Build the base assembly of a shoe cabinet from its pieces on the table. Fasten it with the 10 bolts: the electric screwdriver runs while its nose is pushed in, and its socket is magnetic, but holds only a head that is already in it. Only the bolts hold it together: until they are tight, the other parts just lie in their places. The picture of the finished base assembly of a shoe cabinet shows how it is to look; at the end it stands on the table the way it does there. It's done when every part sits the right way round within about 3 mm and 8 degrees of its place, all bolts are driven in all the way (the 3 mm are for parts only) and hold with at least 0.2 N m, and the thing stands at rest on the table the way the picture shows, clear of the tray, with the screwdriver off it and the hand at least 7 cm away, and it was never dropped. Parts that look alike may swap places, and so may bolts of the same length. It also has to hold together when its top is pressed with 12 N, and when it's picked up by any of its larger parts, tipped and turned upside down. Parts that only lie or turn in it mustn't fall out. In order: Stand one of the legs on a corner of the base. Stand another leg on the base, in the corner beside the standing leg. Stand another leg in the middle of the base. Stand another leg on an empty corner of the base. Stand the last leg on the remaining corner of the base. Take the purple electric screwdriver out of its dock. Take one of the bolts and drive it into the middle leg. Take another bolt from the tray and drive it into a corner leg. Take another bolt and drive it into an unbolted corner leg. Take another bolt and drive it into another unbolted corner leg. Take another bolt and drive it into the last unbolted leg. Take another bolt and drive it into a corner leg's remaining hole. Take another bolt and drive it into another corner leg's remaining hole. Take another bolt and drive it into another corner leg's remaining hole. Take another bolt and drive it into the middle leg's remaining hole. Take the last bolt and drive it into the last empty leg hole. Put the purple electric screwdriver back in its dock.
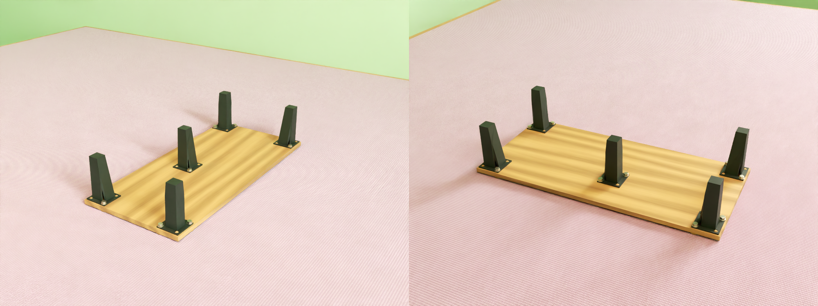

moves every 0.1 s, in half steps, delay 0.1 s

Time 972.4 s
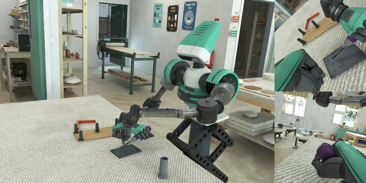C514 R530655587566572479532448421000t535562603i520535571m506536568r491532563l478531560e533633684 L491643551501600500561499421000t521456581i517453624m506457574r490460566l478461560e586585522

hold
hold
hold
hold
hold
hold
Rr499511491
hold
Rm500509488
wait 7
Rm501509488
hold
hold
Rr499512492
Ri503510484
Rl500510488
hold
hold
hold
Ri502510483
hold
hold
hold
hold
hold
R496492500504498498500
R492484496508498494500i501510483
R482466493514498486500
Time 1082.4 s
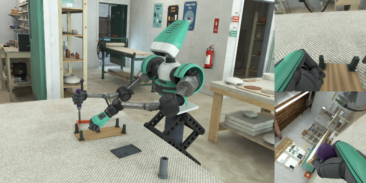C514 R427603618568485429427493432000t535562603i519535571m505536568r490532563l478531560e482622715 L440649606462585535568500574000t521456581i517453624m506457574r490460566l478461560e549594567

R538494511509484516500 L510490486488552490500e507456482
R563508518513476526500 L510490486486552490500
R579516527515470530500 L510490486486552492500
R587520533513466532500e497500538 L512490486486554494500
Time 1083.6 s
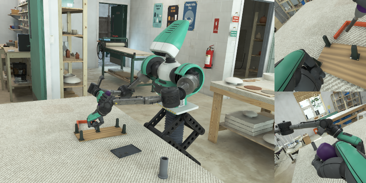C514 R475616636587547482492476403000t535562603i519535571m505536568r491532563l478531560e483624731 L449645597507598516594499466000t521456581i517453624m506457574r490460566l478461560e549583564

R591520533489464536500r499512492 L514490490484554509500
R591522535487466534500 L516494489486552508500
R591522533485466533500 L516494489486550508500
R591522531483466531500 L514494492488546508500
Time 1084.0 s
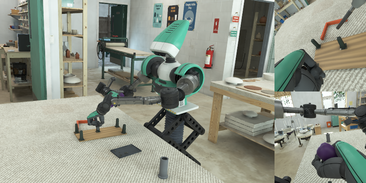C514 R491621642577563495518471406000t535562603i519535571m505536568r491532563l478531560e486625735 L451644595505600505578500437000t521456581i517453624m506457574r490460566l478461560e548584565

R591524533481466529500 L510494494492536508500
R583532533479468527500 L506498494496522506500
R559548524483474521500 L504500498498510502500
R532558513488482512500i502510484 L502500500
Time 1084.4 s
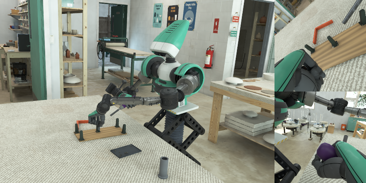C514 R509628649563577502545465418000t535562603i519535571m505536568r491532563l478531560e491628740 L452643593500600500562500421000t521456581i517453624m506457574r490460566l478461560e548585566

R512550504494492506500
R504532500498496504500
R500512500
Rr499511491
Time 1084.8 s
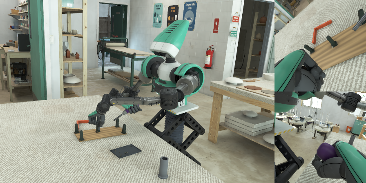C514 R511638650560580503552464422000t535562603i520535571m505536568r491533563l478531560e494630741 L452643593501600500561499421000t521456581i517453624m506457574r490460566l478461560e547585566

Rl499510489
R500498500498500500500
hold
hold
hold
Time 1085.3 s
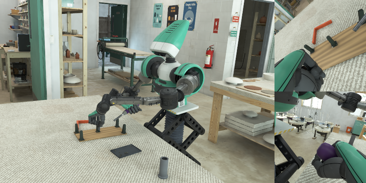C514 R511638650560580503552464422000t535562603i520535571m505536568r491532563l478531560e494630741 L453643593501600500561499421000t521456581i517453624m506457574r490460566l478461560e547585566

hold
Rl500511489
Ri503510483
Rr499512492 B499504500
B497513500
B495523500
B492533500
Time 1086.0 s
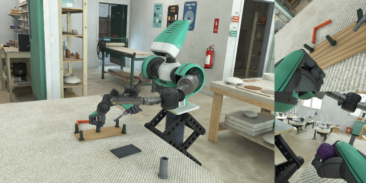C514 R513638648561579502551463423000t536562603i520535571m506536568r491532563l478531560e496630740 L454643591501600499561499421000t521456581i517453624m506457574r490460566l478461560e549585564

R506498496500500504500 B490541500
R504498498i502510483 B489547499
B489550499
B488553499
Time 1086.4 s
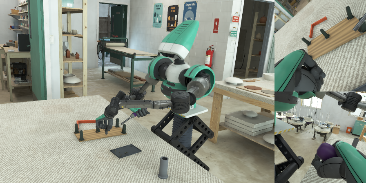C514 R526638634560580503552464422000t536562603i520535571m506536568r491532563l478531560e507630728 L467643577501600499561499421000t521456581i517453624m506457574r490460566l478461560e560585552

Rm500509489 B487553500
B488551500
B489547500
B490541499
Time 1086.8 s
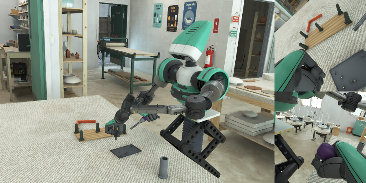C514 R542638616560580503552464422000t536562603i520535571m505536568r491532563l478531560e525630708 L483643559501600500561499421000t521456581i517453624m506457574r490460566l478461560e578585532

B492533500
B495523500
Ri501510483 B497513500
hold
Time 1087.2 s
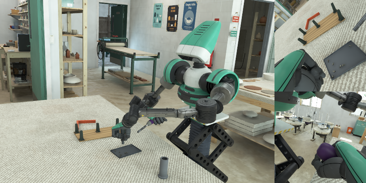C514 R549638608560580503552464422000t536562603i520535571m505536568r491532563l478531560e531630701 L490643551501600500561500421000t521456581i517453624m506457574r490460566l478461560e584585525

hold
hold
hold
hold
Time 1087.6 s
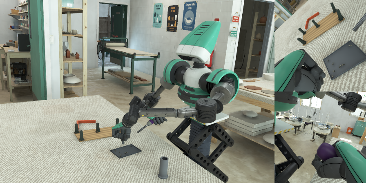C514 R549638608560580502552464422000t535562603i519535571m505536568r491533563l478532560e532630700 L490643552501600500561499421000t521456581i517453624m506457574r490460566l478461560e585585524

Rm501509488
hold
hold
Ri502510483
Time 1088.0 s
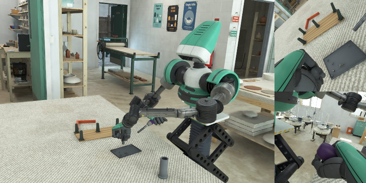C514 R549638608560580503552464422000t535562603i519535571m505536568r491532563l478532560e532630700 L490643552501600500561499421000t521456581i517453624m506457574r490460566l478461560e585585524

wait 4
Rl499510488
hold
Rr498511491
hold
hold
hold
Rl500511488
hold
hold
Rr499512492
R500504500
R498514500
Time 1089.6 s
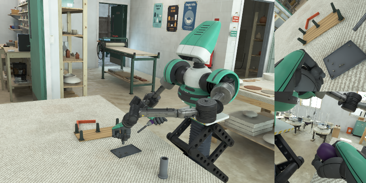C514 R549638608560580503552464422000t535562603i520535571m505536568r491532563l478531560e532630700 L490643552501600500561499421000t521456581i517453624m506457574r490460566l478461560e585585524

R498534500
R498552500
R498564502i503510484
R498566502
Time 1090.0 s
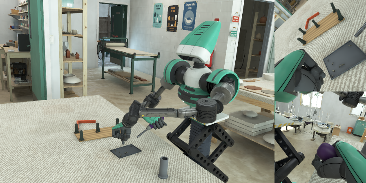C514 R549646608560580503552464422000t535562603i520535571m505536568r491532563l478531560e534631700 L490643552501600500561499421000t521456581i517453624m506457574r490460566l478461560e585585524

R498554502
R498536500
R498516500l500511489
R498504500
